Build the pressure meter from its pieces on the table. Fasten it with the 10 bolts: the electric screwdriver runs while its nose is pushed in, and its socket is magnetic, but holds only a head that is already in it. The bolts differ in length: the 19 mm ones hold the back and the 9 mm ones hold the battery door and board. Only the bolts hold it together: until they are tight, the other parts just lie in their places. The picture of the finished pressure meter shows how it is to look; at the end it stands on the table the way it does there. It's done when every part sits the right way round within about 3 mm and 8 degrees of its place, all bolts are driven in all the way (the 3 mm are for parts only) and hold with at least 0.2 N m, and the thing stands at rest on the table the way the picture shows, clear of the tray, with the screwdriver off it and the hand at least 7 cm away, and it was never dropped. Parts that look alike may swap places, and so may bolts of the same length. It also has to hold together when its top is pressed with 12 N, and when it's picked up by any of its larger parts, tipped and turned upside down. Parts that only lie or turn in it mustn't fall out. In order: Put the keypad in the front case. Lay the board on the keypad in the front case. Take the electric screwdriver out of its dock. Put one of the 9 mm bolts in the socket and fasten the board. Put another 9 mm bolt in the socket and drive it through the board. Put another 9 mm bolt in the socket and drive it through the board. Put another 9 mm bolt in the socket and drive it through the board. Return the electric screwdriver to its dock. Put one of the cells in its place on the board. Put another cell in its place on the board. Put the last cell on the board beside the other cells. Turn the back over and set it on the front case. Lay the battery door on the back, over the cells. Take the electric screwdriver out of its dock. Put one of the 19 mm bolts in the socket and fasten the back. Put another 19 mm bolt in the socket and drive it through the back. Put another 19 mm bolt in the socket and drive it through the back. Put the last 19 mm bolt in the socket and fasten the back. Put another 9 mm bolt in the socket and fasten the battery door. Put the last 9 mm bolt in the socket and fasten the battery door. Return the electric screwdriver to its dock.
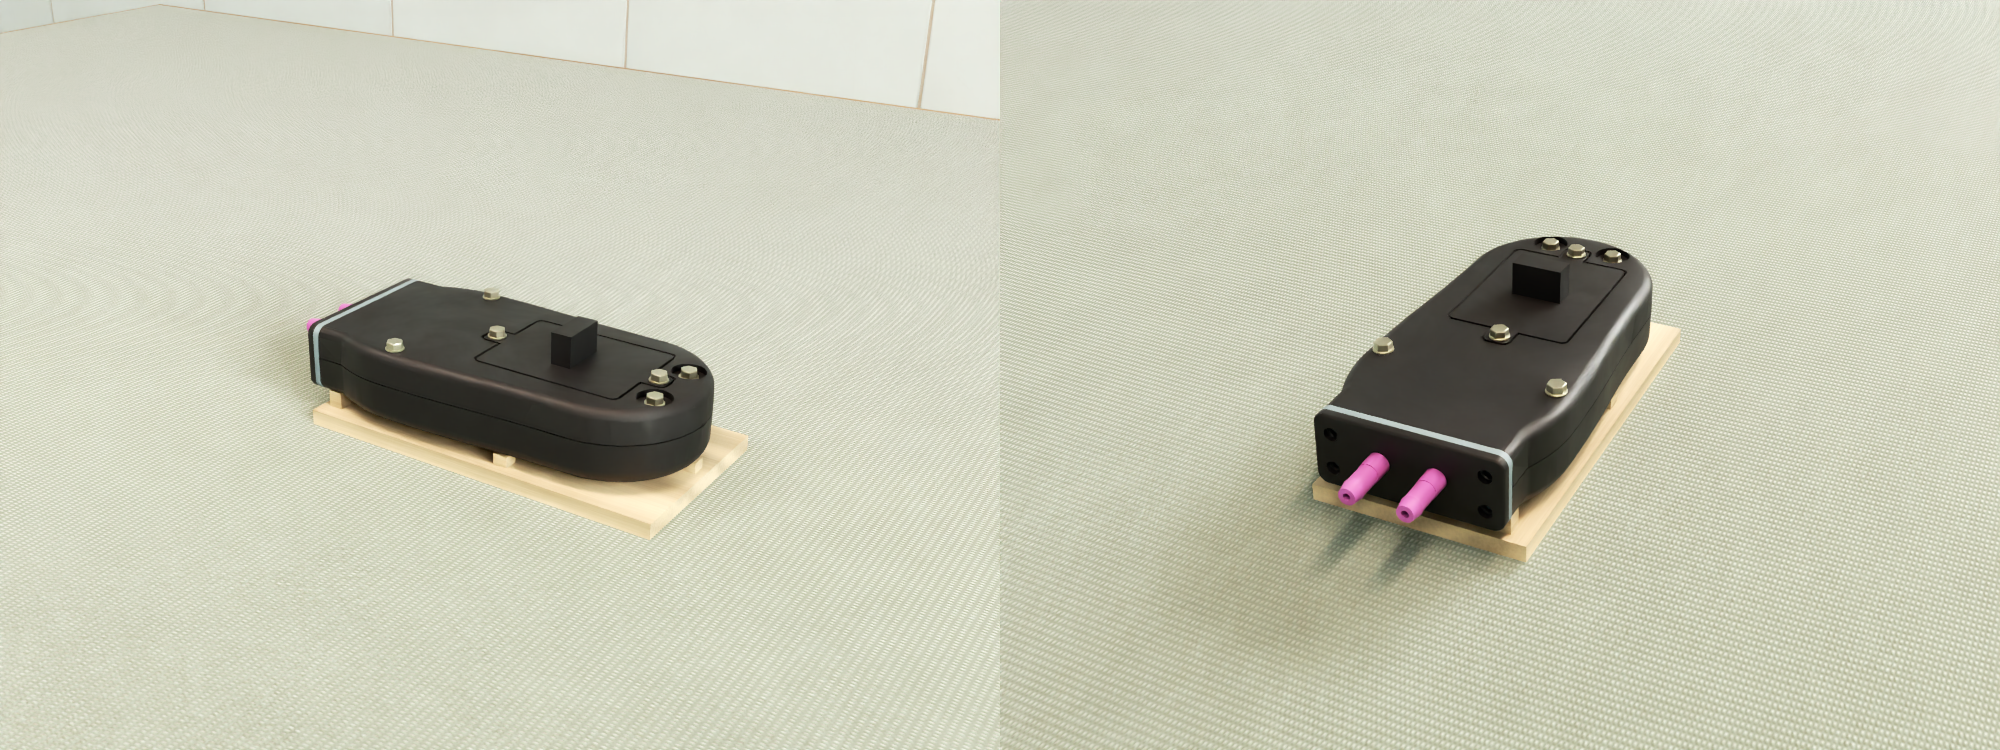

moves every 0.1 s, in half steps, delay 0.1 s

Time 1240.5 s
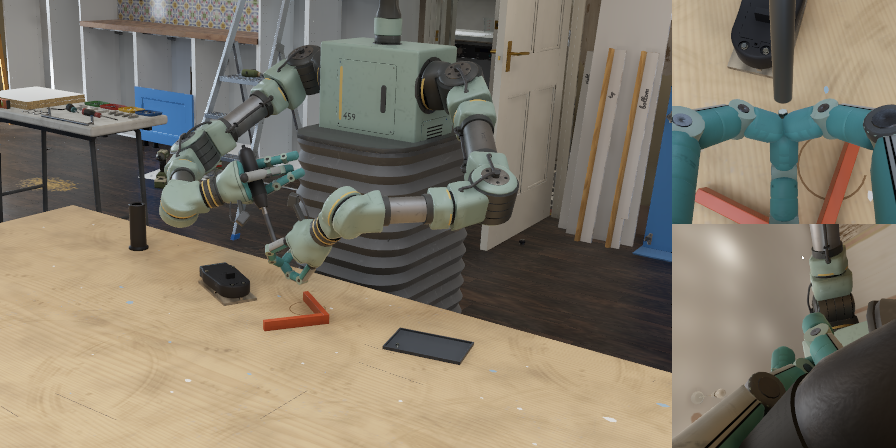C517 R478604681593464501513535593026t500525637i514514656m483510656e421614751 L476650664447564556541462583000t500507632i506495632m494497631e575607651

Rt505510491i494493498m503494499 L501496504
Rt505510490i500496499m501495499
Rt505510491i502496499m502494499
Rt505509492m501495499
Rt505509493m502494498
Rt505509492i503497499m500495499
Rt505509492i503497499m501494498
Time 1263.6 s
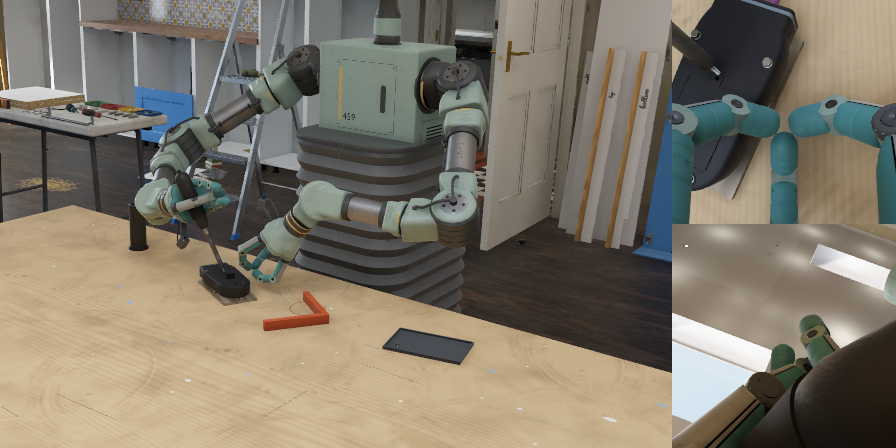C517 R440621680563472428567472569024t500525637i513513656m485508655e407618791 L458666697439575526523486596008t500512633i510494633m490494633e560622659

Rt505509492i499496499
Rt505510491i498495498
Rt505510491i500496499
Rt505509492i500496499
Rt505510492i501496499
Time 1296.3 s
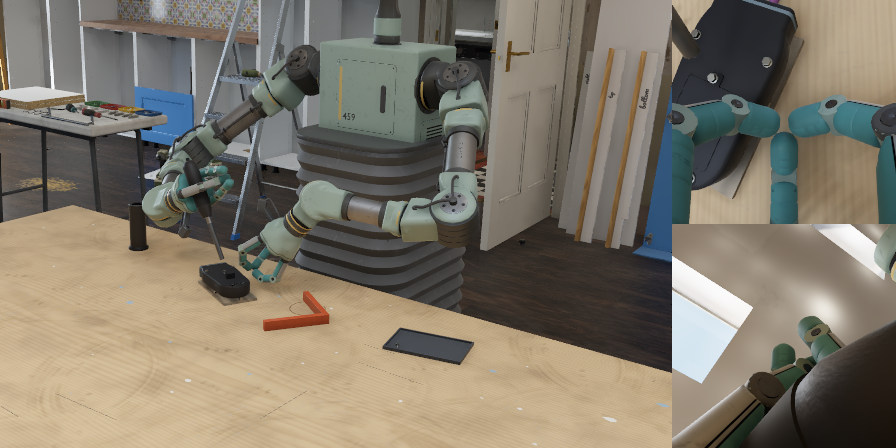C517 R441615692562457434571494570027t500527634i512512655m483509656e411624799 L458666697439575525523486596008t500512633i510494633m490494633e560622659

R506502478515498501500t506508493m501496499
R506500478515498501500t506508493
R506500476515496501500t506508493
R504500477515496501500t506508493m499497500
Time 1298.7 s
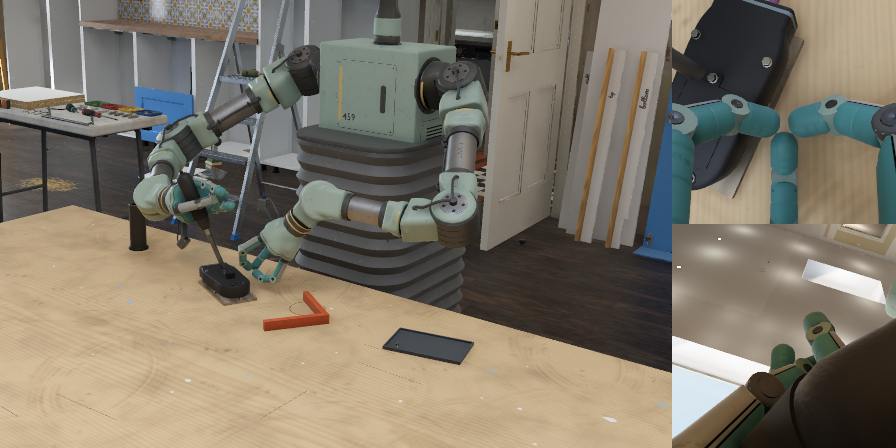C517 R443621676567480429565470570028t500527635i517515657m485508655e406615786 L458666697439575525523486596008t500512633i510494633m490494633e560622659

Rt506508493i496495499
Rt506508493i496495499m501496499
Rt506508493
Rt506508493i498495499
Rt506508493m501496500
Rt506508493i498495498
Rt506508493i498494498m500497500
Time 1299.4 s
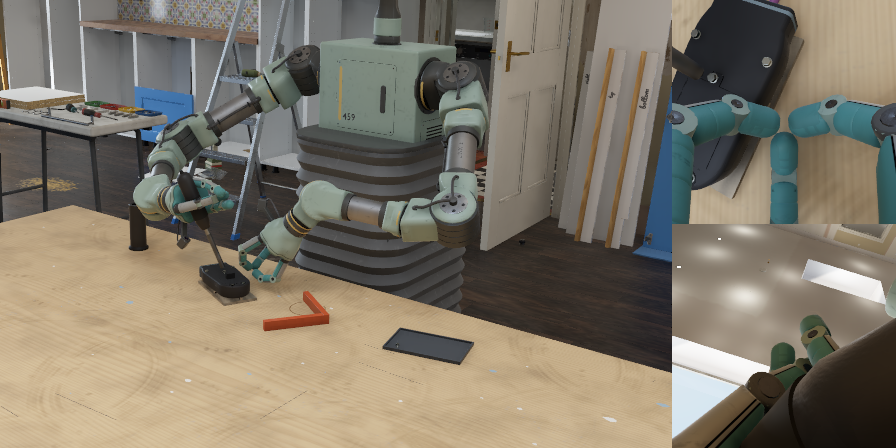C517 R443621676567480429565470570025t500527635i513513656m486507655e406615786 L458666697439575525523486596008t500512633i510494633m490494633e560622659

Rt506509493i500496498m498498500
Rt506509493
Rt506509492
Rt506510491i501496498m498497500
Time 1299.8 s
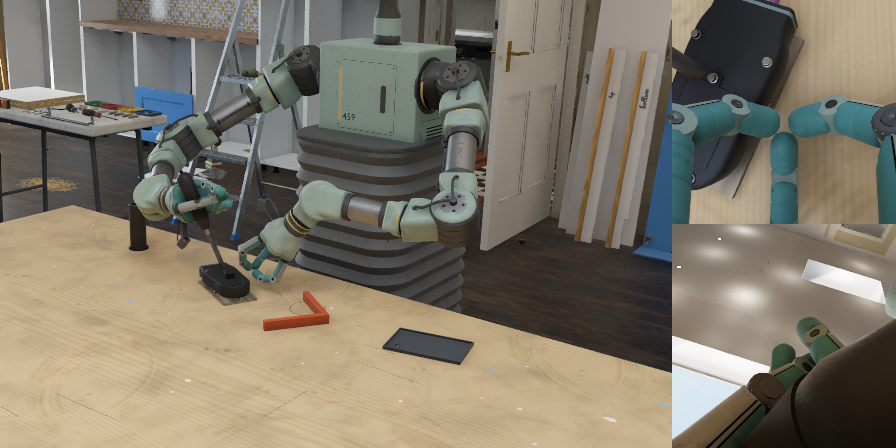C517 R442621676567480429565470570022t500524638i511512654m485509655e406615786 L458666697439575525523486596008t500512633i510494633m490494633e560622659

Rt506510491i504498499
Rt506509492i505499500m499496500
Rt506509492i503498501
Rt506509492i507501502
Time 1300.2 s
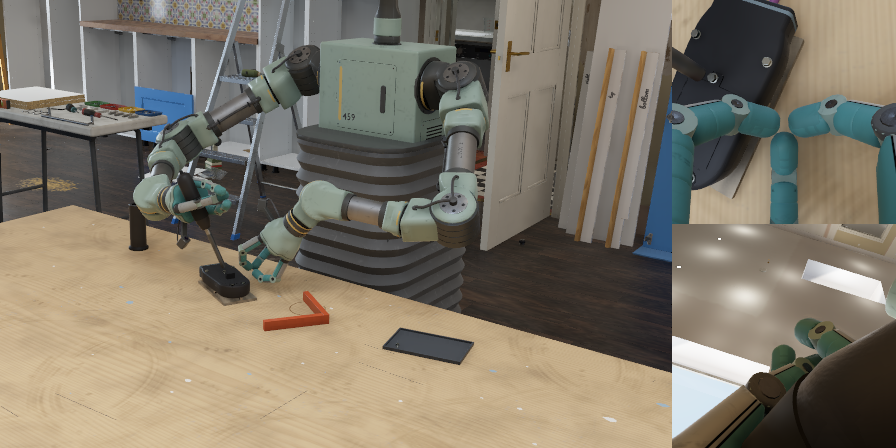C517 R442621676567480429565470570026t500527635i513512653m484509656e406615786 L458666697439575525523486596008t500512633i510494633m490494633e560622659

Rt506508493i500497501
Rt506508493
Rt506508493
Rt506508493i498497500m500495499
Rt506508493
Rt506508493i500498500m500495499
Rt506508493i499497500
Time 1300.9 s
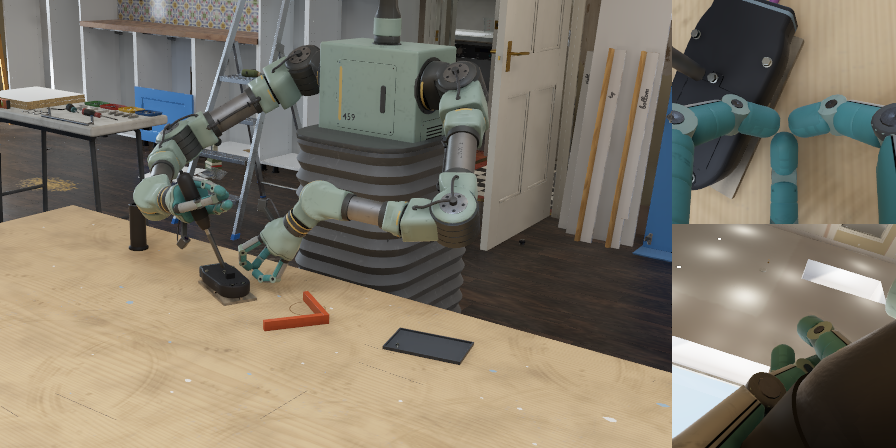C517 R442621676567480429565470570025t500527634i513513655m485507655e406615786 L458666697439575525523486596008t500512633i510494633m490494633e560622659

Rt506508493m500496500
Rt506508493
Rt506508493
Rt506508493m500496499
Rt506508493i498496499m499497500
Rt506508493m500496499
Rt506508493m501496499
Rt506508493i498496500
Rt506508493m501496499
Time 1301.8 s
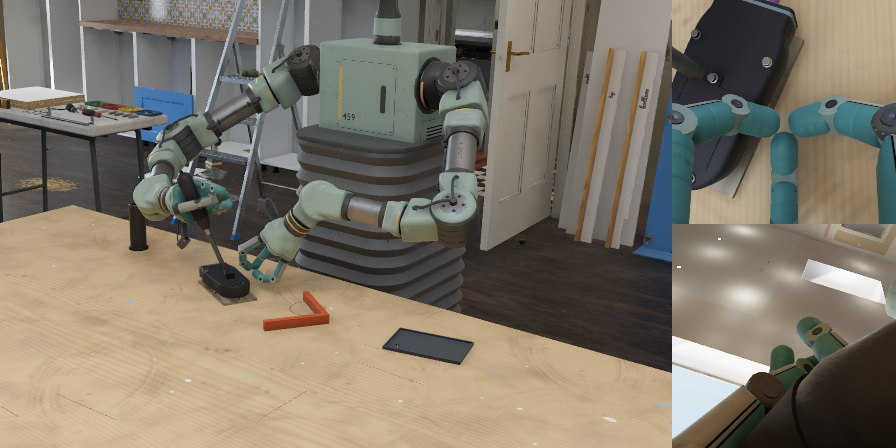C517 R443621676567480429565470570025t500527635i512512655m485508655e406615786 L458666697439575525523486596008t500512633i510494633m490494633e560622659

Rt506508493i498496500
Rt506508493
Rt506508493i495494498
Rt506508493i493492497m500497500
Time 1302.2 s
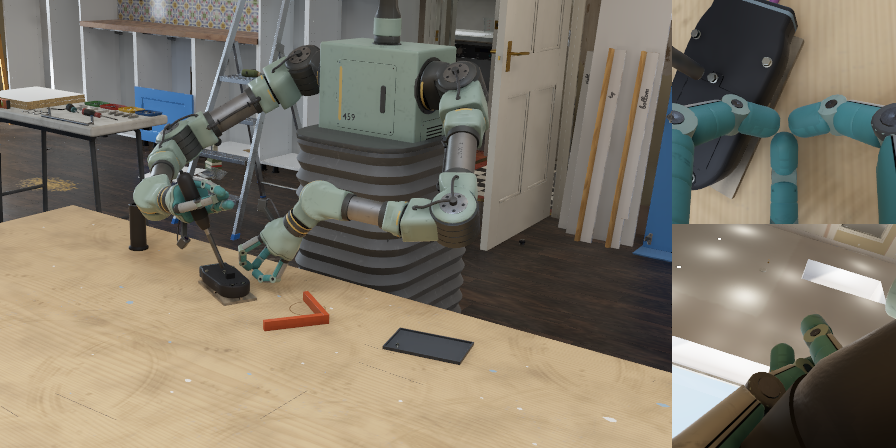C517 R442621676567480429565470570025t500527635i512513656m485507655e406615786 L458666697439575525523486596008t500512633i510494633m490494633e560622659

Rt506509493i492491497
Rt506509492i500496499m500497500
Rt506510491
Rt506510491i502497499
Rt506509492i502497499
Rt506509492i503497499
Rt506509492i503497499
Rt506509493i503497498
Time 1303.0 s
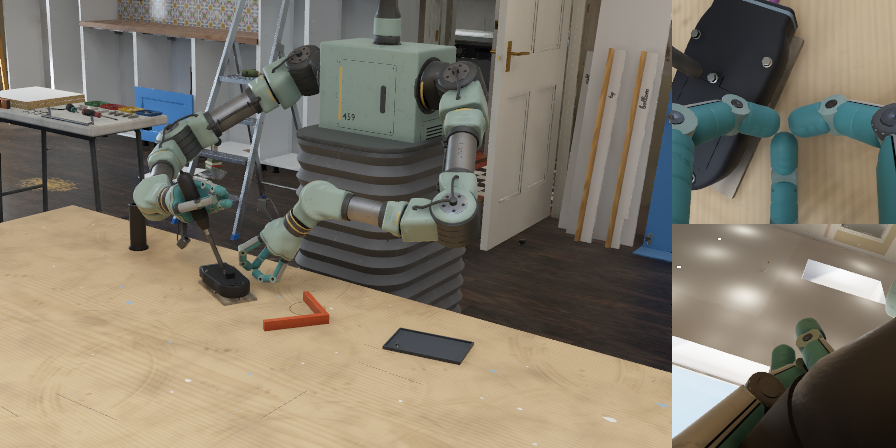C517 R443621676567480429565470570025t500527635i511512655m484509656e406615786 L458666697439575525523486596008t500512633i510494633m490494633e560622659

Rt506509493
Rt506509492i499494497
Rt506510491i502496497
Rt506510491i505498499m501495499
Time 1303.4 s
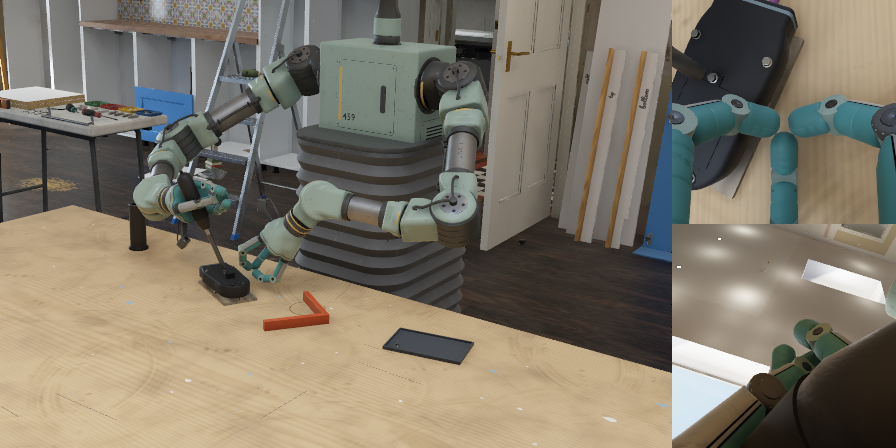C517 R443621676567480429565470570022t500526636i509510652m485509656e406615786 L458666697439575525523486596008t500512633i510494633m490494633e560622659

Rt506509492i505499501
Rt506509492i506500502
Rt506508493i503499502
Rt506508493
Rt506508493i500498501m499495499
Rt506508493
Rt506508493i499498500
Rt506508493i499498500
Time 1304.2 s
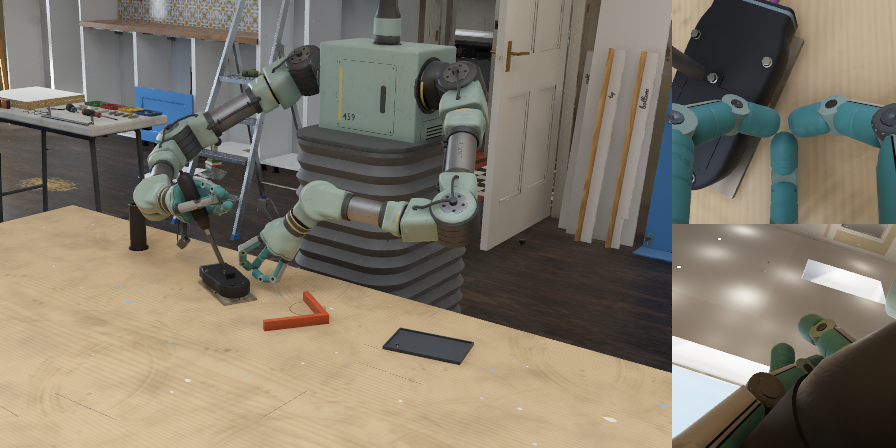C517 R442621676567480429565470570025t500527635i513513655m485507655e406615786 L458666697439575525523486596008t500512633i510494633m490494633e560622659

Rt506508493i499498500m498497500
Rt506508493i499498500
Rt506508493
Rt506508493i498497500
Rt506508493m499498500
Rt506508493
Rt506508493i499497500
Rt506508493m500497500
Rt506508493
Rt506508493
Rt506508493i498495500m500497500
Rt506508493
Rt506508493
Rt506508493i499496500
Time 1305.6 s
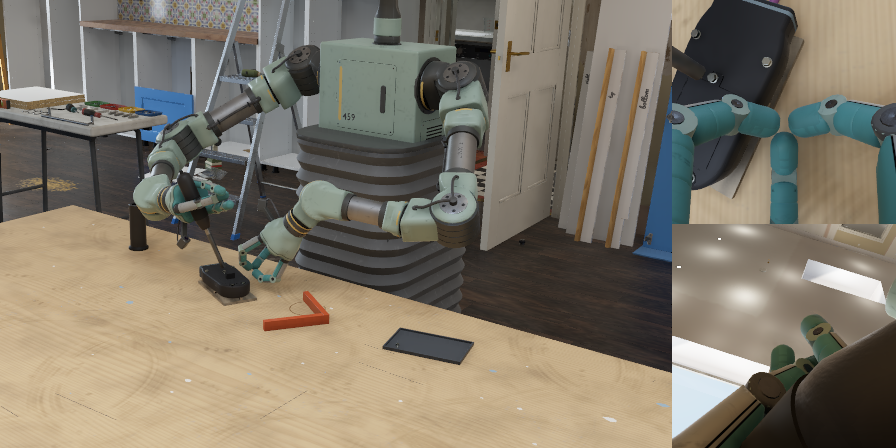C517 R443621676567480429565470570030t500527635i516515657m483509656e406615786 L458666697439575525523486596008t500512633i510494633m490494633e560622659

Rt506508493m500497500
Rt506508493
Rt506508493i496493499m502496499
Rt506509492i495493498m504494498
Rt506509492i495493498
Rt506508493i497494499m500496499
Rt506508493i498495499m500496499
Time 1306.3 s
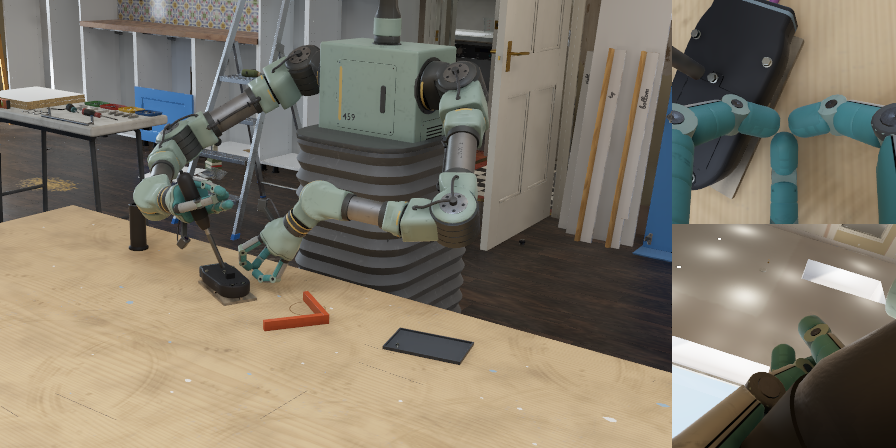C517 R442621676567480429565470570025t500527635i513513656m486508655e406615786 L458666697439575525523486596008t500512633i510494633m490494633e560622659

Rt506508493i498495499
Rt506508493i499496499
Rt506508493i499495499m499497500
Rt506508493
Rt506508493m498497500
Rt506508493m500496500
Rt506508493i500497499
Rt506508493m499496500
Rt506508493
Rt506508493i498496499
Rt506508493
Rt506508493
Rt506508493
Rt506508493
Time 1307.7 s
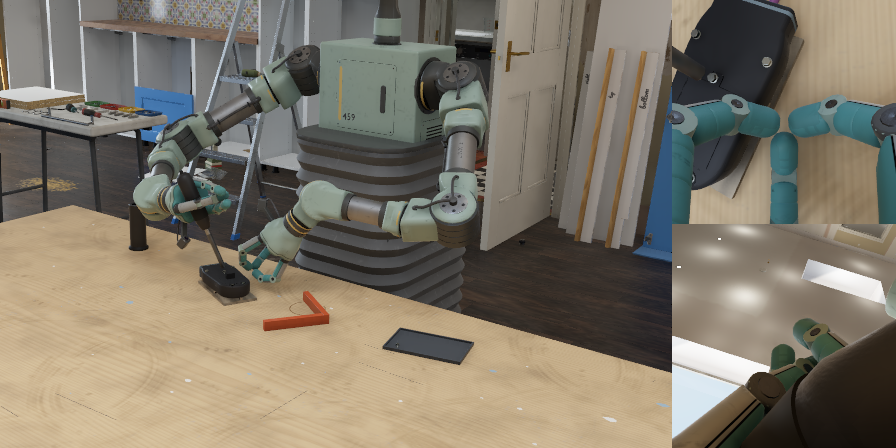C517 R442621676567480429565470570025t500527635i512512655m485508656e406615786 L458666697439575525523486596008t500512633i510494633m490494633e560622659

Rt506508493i500497500
Rt506508493
Rt506508493i500498500
Rt506508493i500498500
Rt506508493i501498501
Rt506508493
Rt506508493i502498501
Rt506508493m500495499
Rt506508493
Rt506508493i497495499
Rt506508493
Rt506508493
Rt506508493m499497500
Rt506508493i499496499
Rt506508493
Rt506508493
Rt506508493
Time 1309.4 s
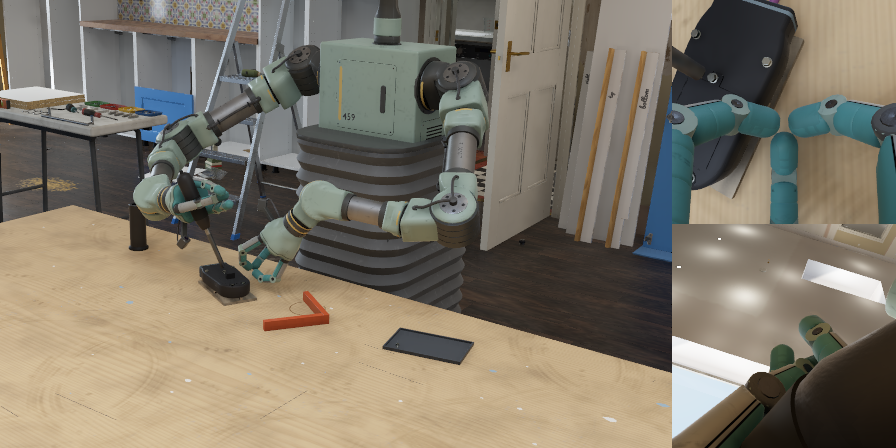C517 R442621676567480429565470570025t500527635i513513655m485508655e406615786 L458666697439575525523486596008t500512633i510494633m490494633e560622659

Rt506508493
Rt506508493m501497499
Rt506508493
Rt506508493i500496500
Rt506508493m500496500
Rt506508493m501496500
Rt506508493m500497500
Rt506508493
Rt506508493i498495499m499497500
Rt506508493m500496499
Rt506508493m500496499
Rt506508493i499496499
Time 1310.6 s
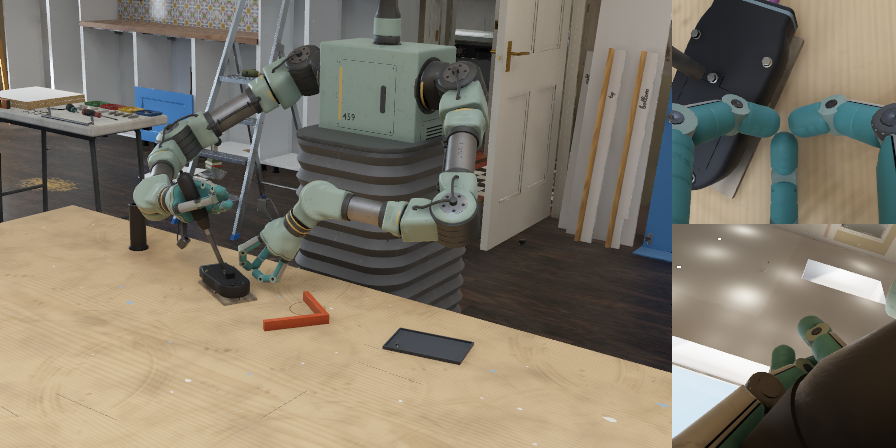C517 R443621676567480429565470570025t500527635i512512655m485508655e406615786 L458666697439575525523486596008t500512633i510494633m490494633e560622659

Rt506508493
Rt506508493
Rt506508493m500496500
R502498502t506508493
R502502502t506508493m499496500
R502504502t506508493
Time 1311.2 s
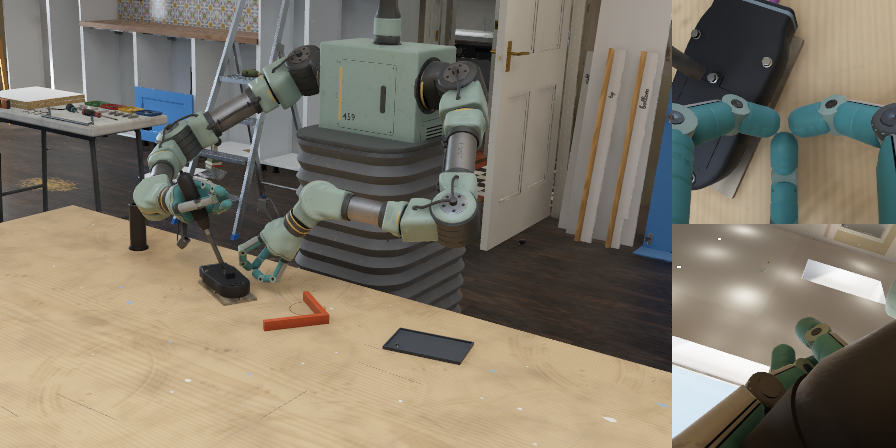C517 R442622676567480429565470570025t500527635i511512655m485508656e406615786 L458666697439575525523486596008t500512633i510494633m490494633e560622659

R502506502503498504500t506508493
R502504502t506508493
R504504501t506508493i500496500
R504502501500500502500t506508493
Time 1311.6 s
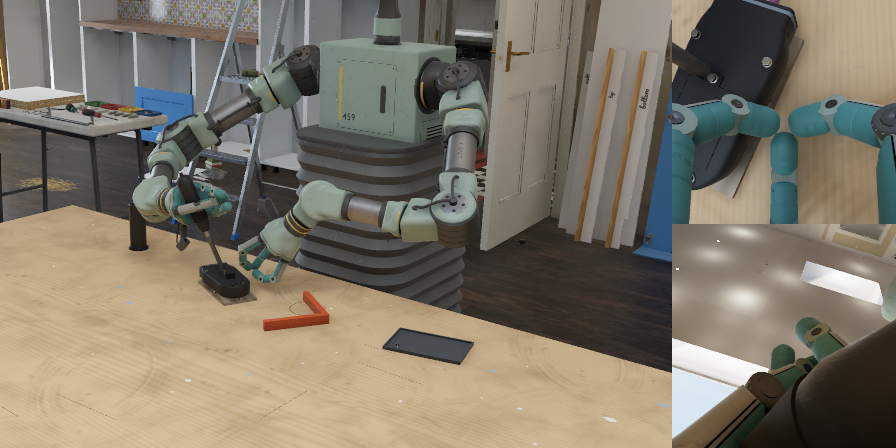C517 R442623676568481429565470570025t500527635i512512655m484508656e406615786 L458666697439575525523486596008t500512633i510494633m490494633e560622659

R504502501t506508493
R504500501t506508493i501497500
R504500501t506508493m500495499
R507500503t506508493
Rt506508493
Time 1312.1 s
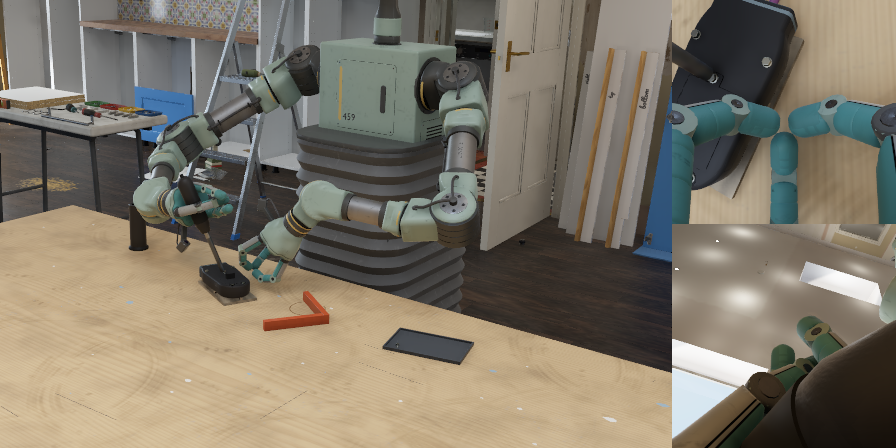C517 R443624676568481429565470570025t500527635i513512655m485507655e407616786 L458666697439575525523486596008t500512633i510494633m490494633e560622659

Rt506508493m500496499
R506500501t506508493
R506500501t506508493
Rt506508493m499497500
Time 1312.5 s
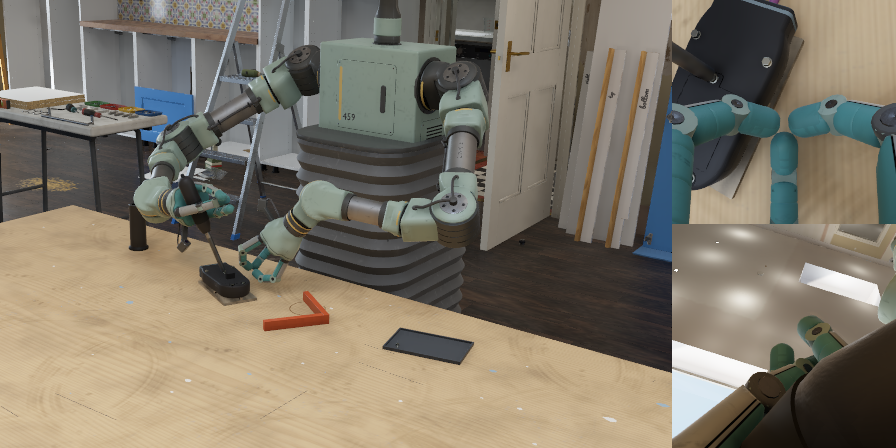C517 R443624676568482429565470570024t500527635i513512655m486507655e407616786 L458666697439575525523486596008t500512633i510494633m490494633e560622659

R516500501499500506500t506508493
R533500502500498518500t506508493
R547500503500498529500t506508493m501497500
R555502501501496536500t506508493m501497500
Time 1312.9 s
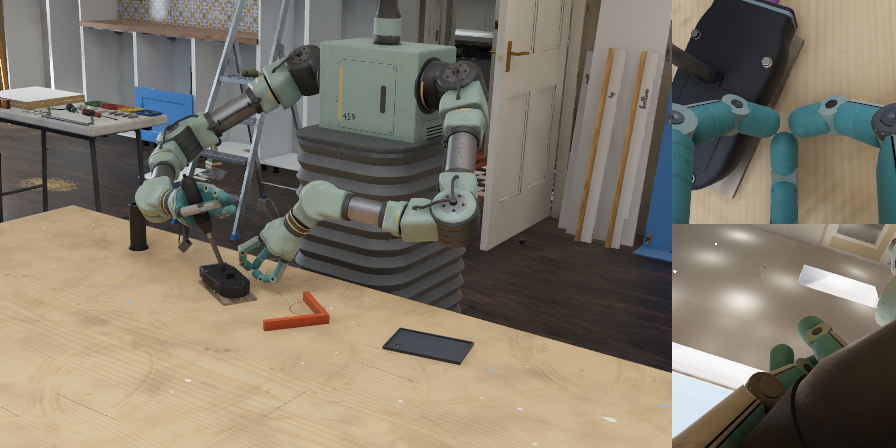C517 R446624676569485429566473570025t500527635i513512655m485507655e406614786 L458666697439575525523486596008t500512633i510494633m490494633e560622659

R555506501501496536500t506508493m501497500
R553508502501496536500t506508493
R547508501500498533500t506508493
R539506501501498526500t506508493m503495498
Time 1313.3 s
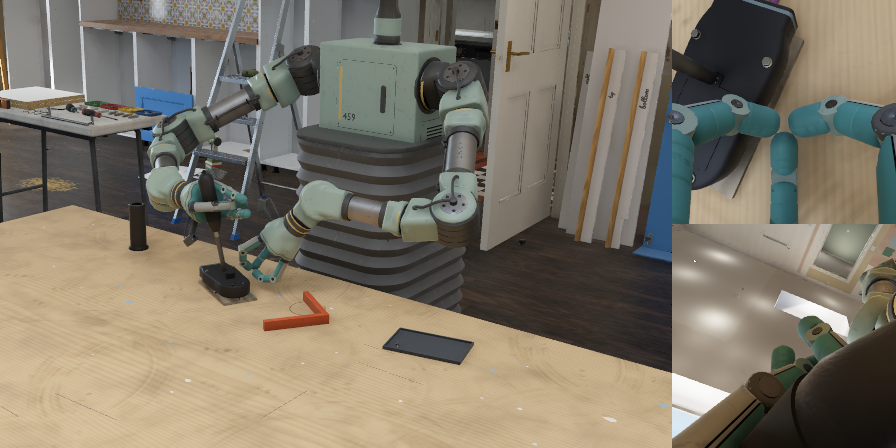C517 R454625676572499431568486572027t500527635i513512655m483509656e403609785 L458666697439575525523486596008t500512633i510494633m490494633e560622659

R527504501500500518500t506508493m504494498
R516502501500500510500t506508493m502495498
Rt506508493m499497499
Rt506508493m498497500
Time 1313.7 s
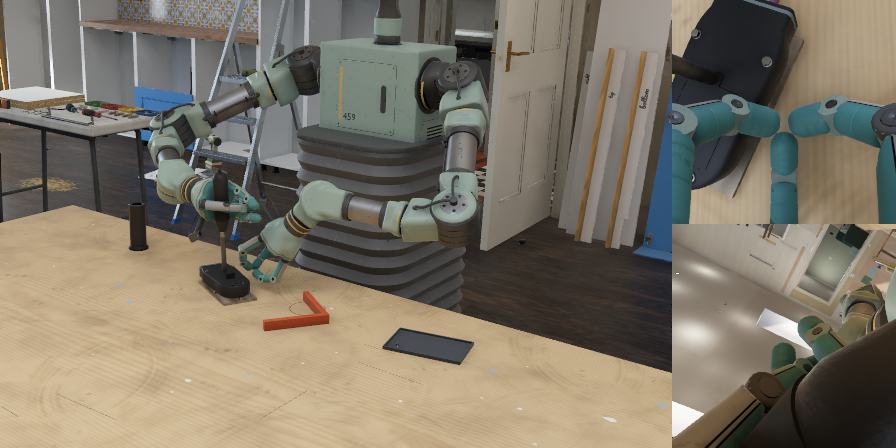C517 R458627676572507431569493572024t500527635i513512655m487507654e403607784 L458666697439575525523486596008t500512633i510494633m490494633e560622659

Rt506508493m500496499
Rt506508493
Rt506508493m500496499
Rt506508493m500496500
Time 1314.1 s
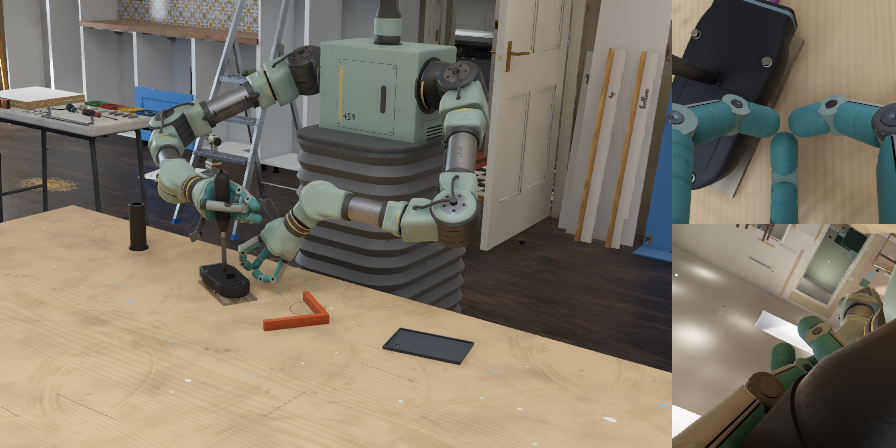C517 R458627676572507431569493572023t500527635i513512655m488507654e402607784 L458666697439575525523486596008t500512633i510494633m490494633e560622659

Rt506508493
Rt506508493
Rt506508493m498497500
Rt506508493m497497501
Rt506508493
Rt506508493m498497500
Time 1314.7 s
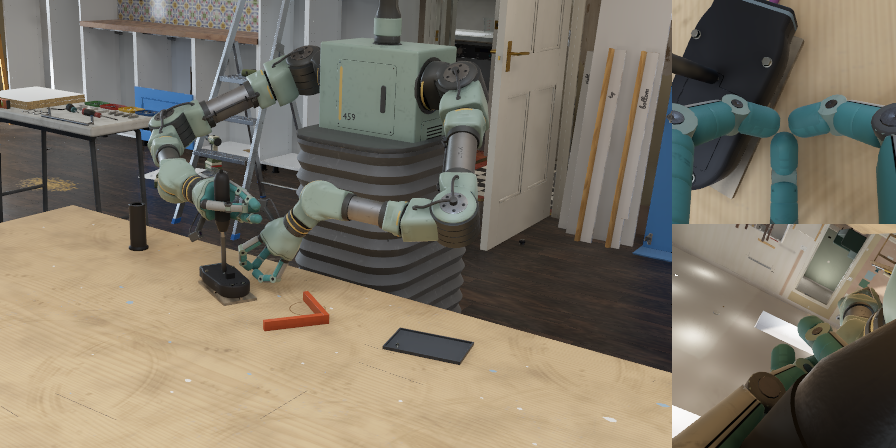C517 R458627676572507431569493572028t500527635i513512655m482510657e402607784 L458666697439575525523486596008t500512633i510494633m490494633e560622659

Rt506508493i499496500
Rt506508493m504493498
Rt506509493m506492498
Rt506509492i500497500m500496499
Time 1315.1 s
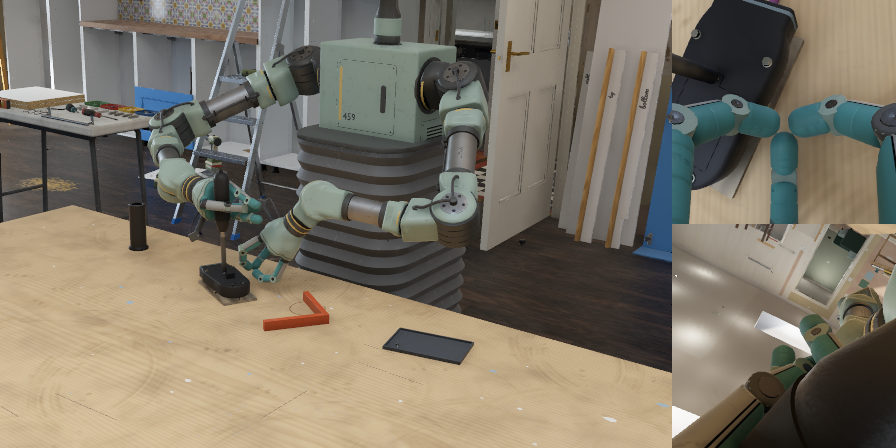C517 R458627676572507431569493572026t500525637i515514656m485508656e402607784 L458666697439575525523486596008t500512633i510494633m490494633e560622659

Rt506509492i499496499m504493497
Rt506510491i498495499
Rt506509492i499496499m498496499
Rt506509492i498495499m496497499
Rt506509493m495497499
Rt506509493m496497498
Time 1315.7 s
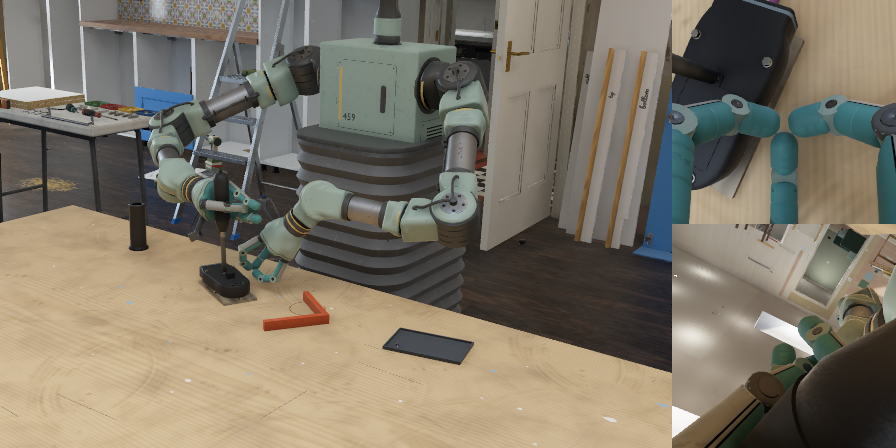C517 R458627676572508431569493572025t500526635i513512655m485508656e402606784 L458666697439575525523486596008t500512633i510494633m490494633e560622659

Rt506509492
Rt506510490m499495497
Rt506510491m498496498
Rt506509492m497498499
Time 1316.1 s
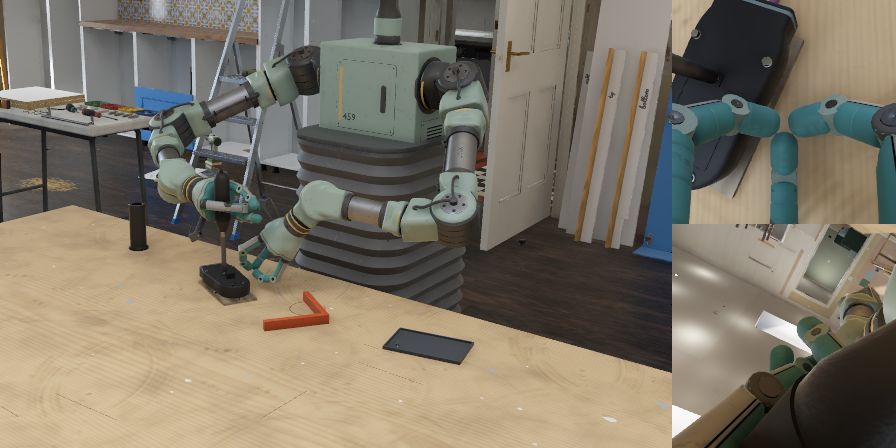C517 R458627676572507431569493572025t500527634i512512655m485506653e402607784 L458666697439575525523486596008t500512633i510494633m490494633e560622659

Rt506508493m498498500
Rt506508493
Rt506508493m499499501
Rt506508493
Rt506508493
Rt506508493m500498500
Rt506508493i500496500m501498500
Rt506508493
Rt506508493i500496499m501498501
Rt506508493i501497500m501498500
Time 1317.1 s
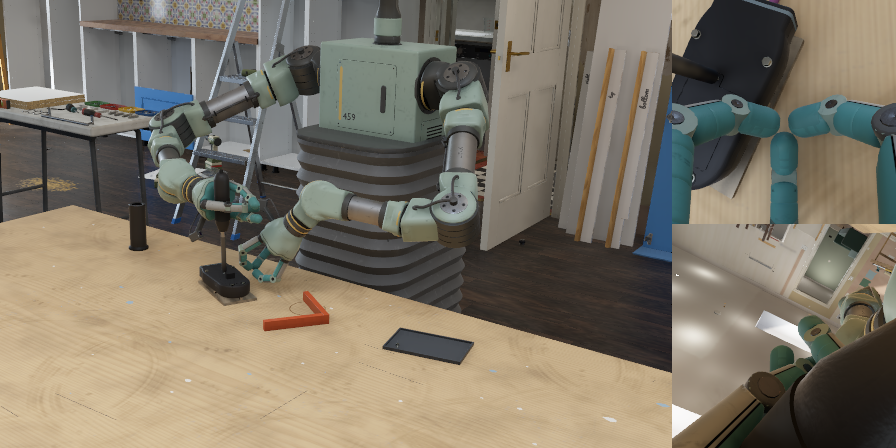C517 R458627676572507431569493572026t500527634i513512656m484508655e402607784 L458666697439575525523486596008t500512633i510494633m490494633e560622659

Rt506508493i501496499m502498500
Rt506508493
Rt506508493i500496499m502497500
Rt506508493i499496499
Rt506508493i500497500m501497500
Rt506508493m501496500
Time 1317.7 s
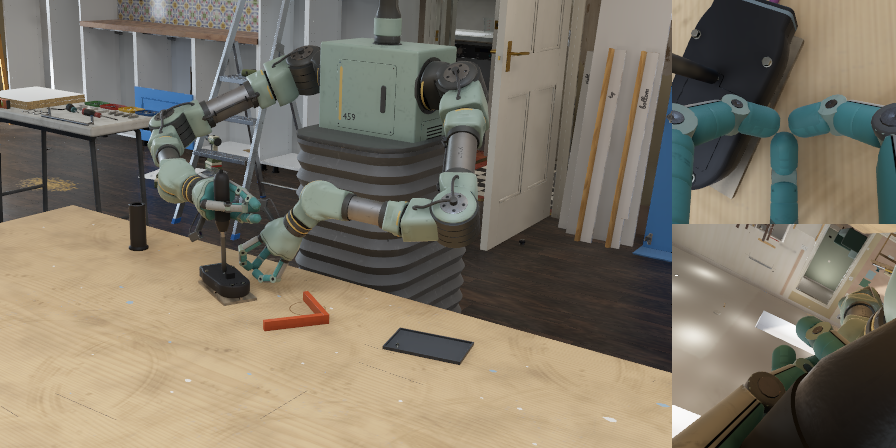C517 R458627676572507431569493572026t500527634i512511655m483510656e402607784 L458666697439575525523486596008t500512633i510494633m490494633e560622659

Rt506508493
Rt506508493m503495499
Rt506508493i499497500
Rt506508493m505494498
Rt506508493i500497500
Rt506508493m502495499
Rt506508493i500497500m501495499
Rt506508493
Rt506508493
Rt506508493i499497500
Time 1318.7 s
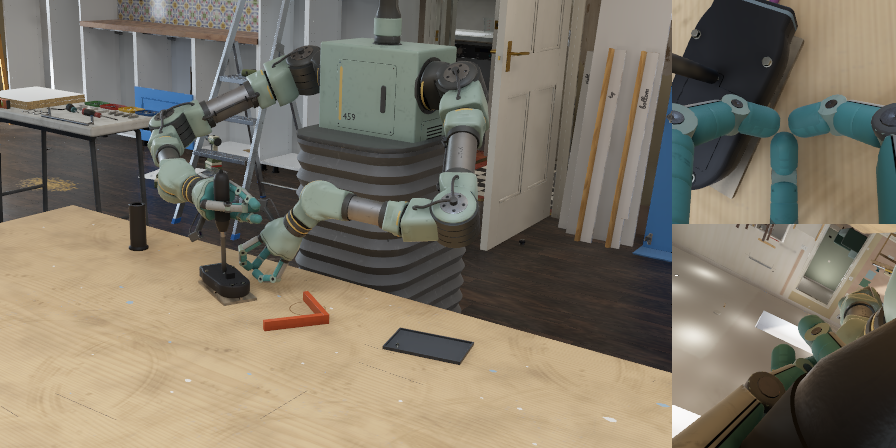C517 R458627676572507431569493572027t500527634i516515656m485508655e402607784 L458666697439575525523486596008t500512633i510494633m490494633e560622659

Rt506508493i500497500
Rt506508493i501498500
Rt506508493i499496499
Rt506508493i497494499m500496500
Rt506508493i497494498
R500496502t506508493i497494498m501496499
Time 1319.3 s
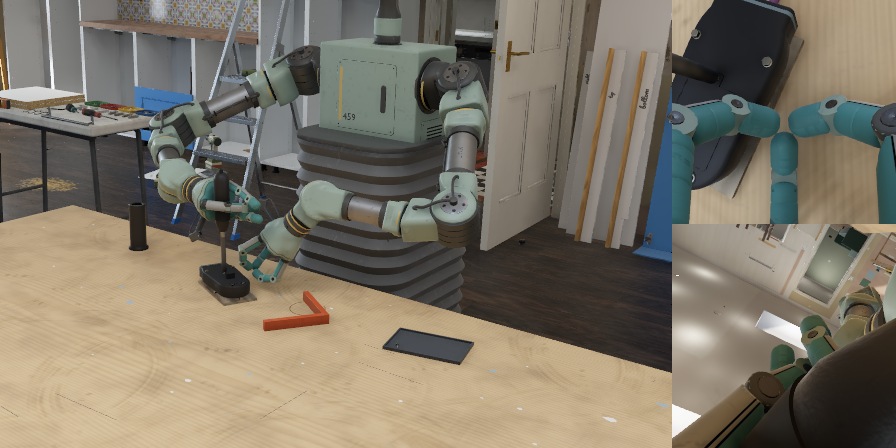C517 R458627676572507431569493572028t500527634i513514656m483509656e402607784 L458666697439575525523486596008t500512633i510494633m490494633e560622659

Rt506509493i499495499
R500494502t506509493i500496499
Rt506509492i501496499
Rt506510491i501496499m501496499
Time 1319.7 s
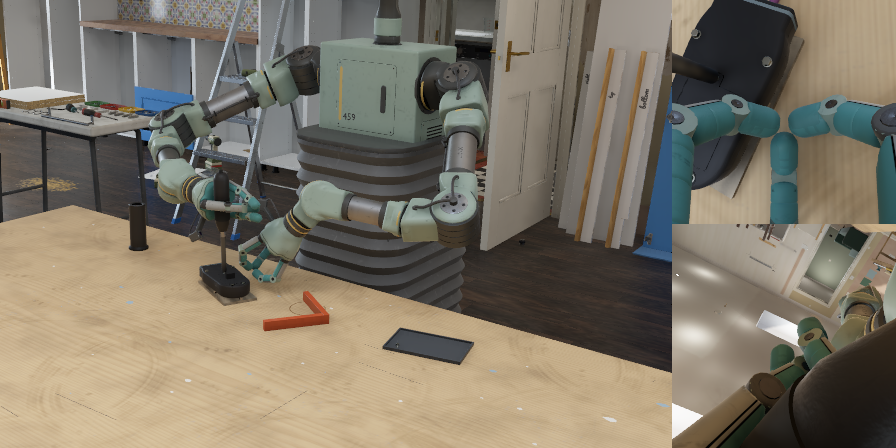C517 R458627676572507431569492572024t500525637i512513656m485508655e403607784 L458666697439575525523486596008t500512633i510494633m490494633e560622659

R502492502t506510491i501496498
Rt506509492i502496498
R502492502t506509492i503496498m502496499
Rt506509492i502497498
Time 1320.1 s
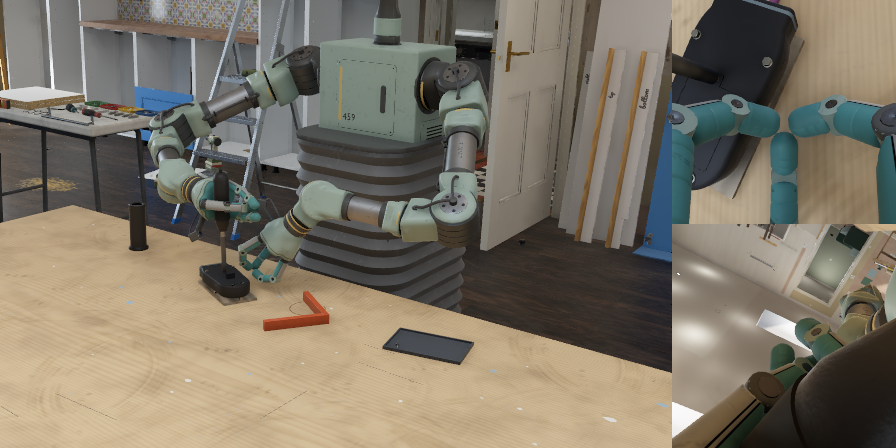C517 R458626676572506431569493572023t500527635i511511654m486507655e403607784 L458666697439575525523486596008t500512633i510494633m490494633e560622659

Rt506508493i504498499
Rt506508493i502498499
Rt506508493i504500501
Rt506508493i501499501m501497500
Rt506508493
Rt506508493i499499501m499497500
Rt506508493m499497500
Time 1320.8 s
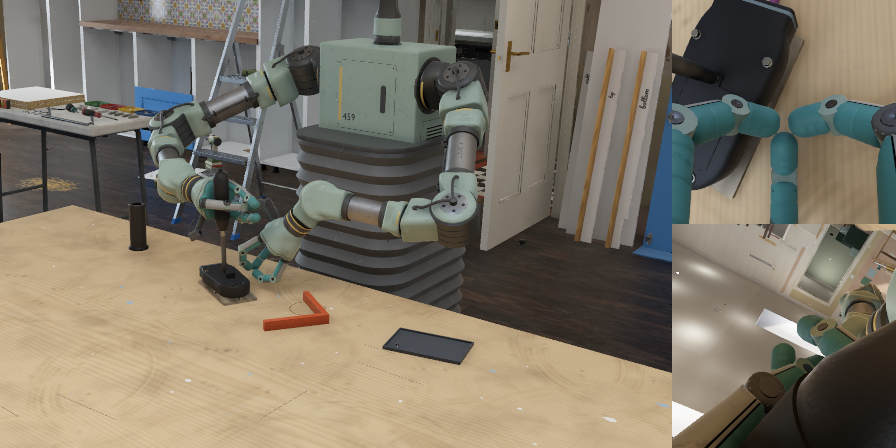C517 R458626676572506431569493572025t500527634i514512654m485508655e402607784 L458666697439575525523486596008t500512633i510494633m490494633e560622659

Rt506508493
Rt506508493i499498500
Rt506508493
Rt506508493i498498500
Rt506508493
Rt506508493m501495499
Rt506508493i498497500
Rt506508493m502495499
Rt506508493
Rt506508493i500497500
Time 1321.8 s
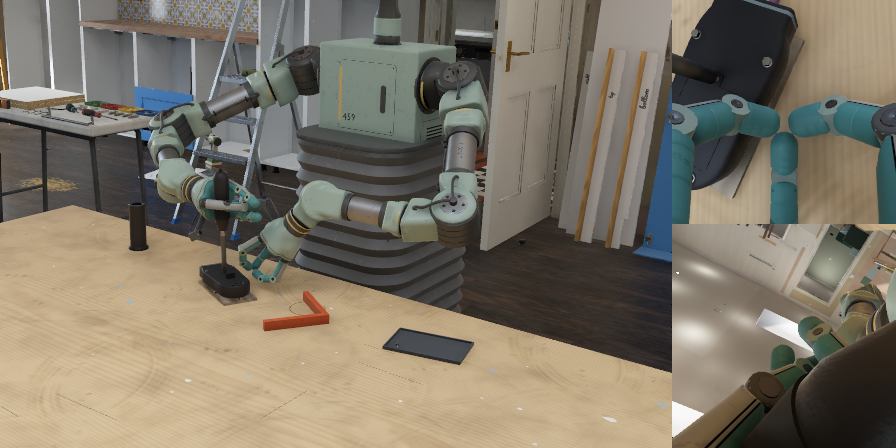C517 R458626676572506431569493572027t500527634i514514656m485508656e403607784 L458666697439575525523486596008t500512633i510494633m490494633e560622659

Rt506508493
Rt506508493
Rt506508493
Rt506508493i498496500m502495499
Rt506508493
Rt506508493
Rt506508493i497495499
Rt506508493
Rt506508493i497494499
Rt506508493m502496499
Rt506508493
Rt506508493i496494498
Rt506508493
Rt506508493i498495498
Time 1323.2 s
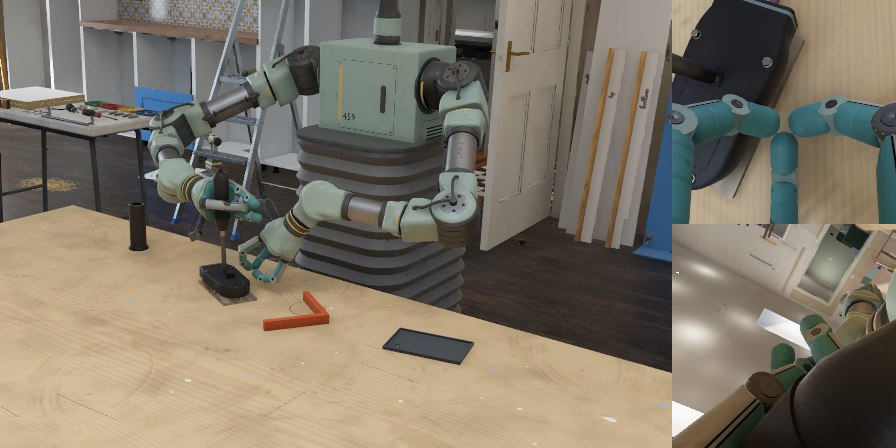C517 R458626676572506431569493572024t500527634i512512655m486507655e403607784 L458666697439575525523486596008t500512633i510494633m490494633e560622659

Rt506508493i500496499
Rt506508493i500497500
Rt506508493
Rt506508493i500497500m500497499
Rt506508493
Rt506508493
